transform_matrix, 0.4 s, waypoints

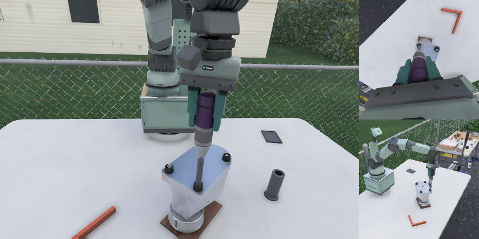R 579 44 371, 0 0 -100, -40 -92 0, 37. Camera 923 -43 551, -89 10 -45, 9 100 4
matrix: 0.917 -0.399 0.001 0.579 -0.399 -0.917 0.000 0.044 0.001 0.000 -1.000 0.371; gripper: 0.037

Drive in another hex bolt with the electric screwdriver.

matrix: 0.882 -0.472 0.004 0.564 -0.472 -0.882 -0.007 0.029 0.007 0.004 -1.000 0.396; gripper: 0.027
